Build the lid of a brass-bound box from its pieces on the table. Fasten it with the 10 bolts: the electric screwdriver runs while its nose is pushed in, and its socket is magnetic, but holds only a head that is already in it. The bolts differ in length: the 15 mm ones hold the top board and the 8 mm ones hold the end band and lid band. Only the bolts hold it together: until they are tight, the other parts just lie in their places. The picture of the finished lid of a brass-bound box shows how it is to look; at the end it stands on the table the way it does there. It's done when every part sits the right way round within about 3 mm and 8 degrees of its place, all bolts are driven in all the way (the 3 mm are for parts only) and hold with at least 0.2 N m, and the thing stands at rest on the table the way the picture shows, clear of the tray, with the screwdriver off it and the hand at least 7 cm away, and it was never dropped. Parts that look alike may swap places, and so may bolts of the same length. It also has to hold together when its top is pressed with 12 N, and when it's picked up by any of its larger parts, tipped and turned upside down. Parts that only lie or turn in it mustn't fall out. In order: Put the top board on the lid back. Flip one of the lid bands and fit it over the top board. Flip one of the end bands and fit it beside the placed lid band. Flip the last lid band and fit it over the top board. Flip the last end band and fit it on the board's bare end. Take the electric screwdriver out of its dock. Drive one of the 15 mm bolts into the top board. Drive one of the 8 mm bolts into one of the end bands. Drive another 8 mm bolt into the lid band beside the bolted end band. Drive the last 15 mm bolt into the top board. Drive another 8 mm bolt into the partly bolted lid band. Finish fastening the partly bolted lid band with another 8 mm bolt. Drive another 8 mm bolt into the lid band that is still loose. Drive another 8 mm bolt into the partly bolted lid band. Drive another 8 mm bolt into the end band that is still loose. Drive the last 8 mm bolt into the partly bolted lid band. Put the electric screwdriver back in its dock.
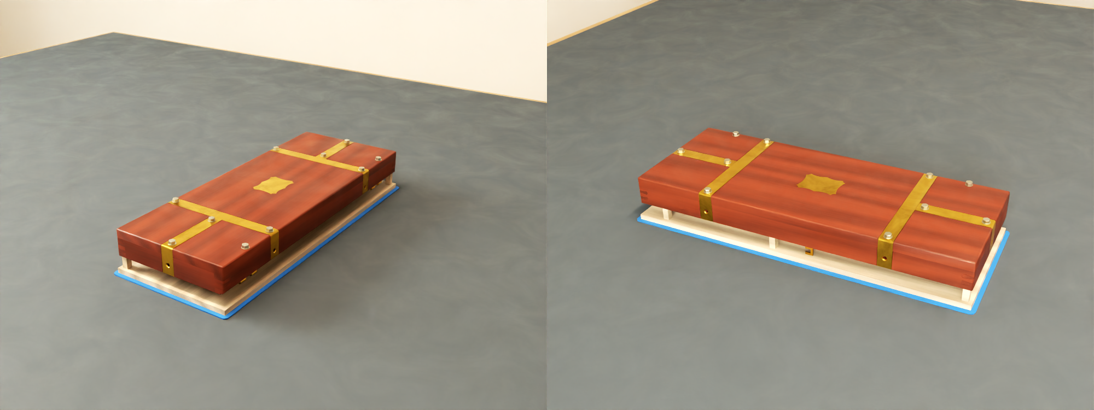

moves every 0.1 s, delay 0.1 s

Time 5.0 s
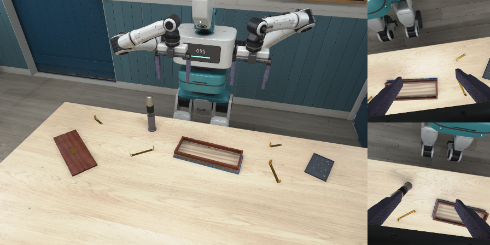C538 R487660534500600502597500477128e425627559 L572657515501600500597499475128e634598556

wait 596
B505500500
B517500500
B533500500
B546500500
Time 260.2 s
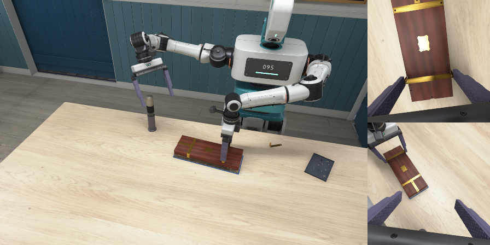C538 R472666498529588462414508450128e469637588 L549718472500600501535499594116e623637474

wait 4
L500499499
L500498499
hold
hold
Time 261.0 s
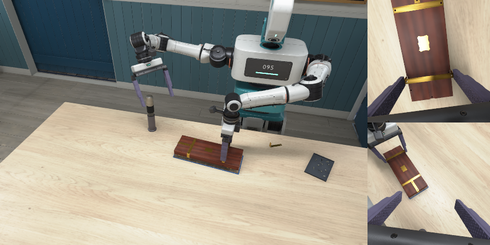C538 R472666498529588462414508450128e469637589 L549717472500600501535499594116e623637474

L500501500
L500502500
L500503500
L500503500
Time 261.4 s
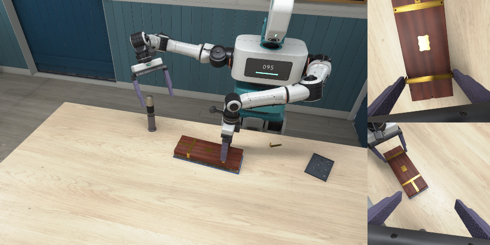C538 R472666498529588462414508450128e469637588 L549718472500600501535499594116e623637474

L500503500
L500503501
L500503500
L500502500
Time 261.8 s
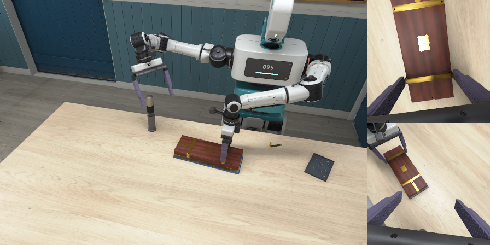C538 R472666498529588462414508450128e469637588 L549719472500600501535499594116e623637474

L500501500
L500501500
hold
L500501500
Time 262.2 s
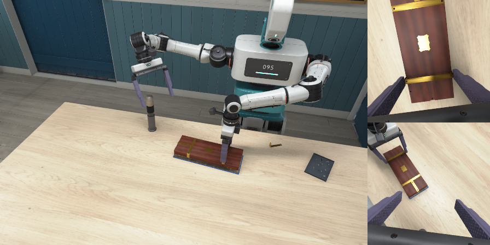C538 R472666498529588462414508450128e469637588 L549719472500600501535499594116e623638474

L500502500
L500503500
L500504500
hold
L500501500
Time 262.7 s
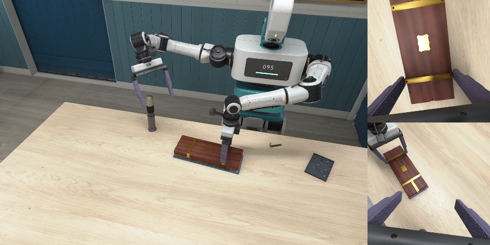C538 R472666498529588462414508450128e469637589 L549721472500600501535499594116e623638474

L500501500
hold
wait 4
L500501500
L500502500
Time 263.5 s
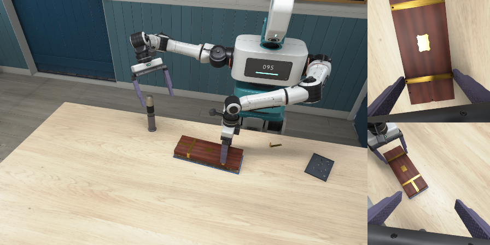C538 R472666498529588462414508450128e469637588 L549721472500600501535499594116e623639474

L500503500
L499503500
L499503500
L500502500500500500514
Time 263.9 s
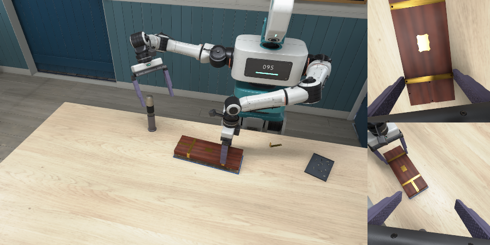C538 R472666498529588462414508450128e469637588 L549722472500600501535499594116e623639474

L500501500500500500509
hold
hold
hold
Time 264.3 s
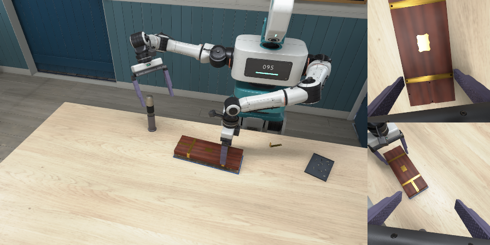C538 R472666498529588462414508450128e469637588 L549723472501600501535499594128e623640474

hold
hold
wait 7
Le503515497
Re500500500
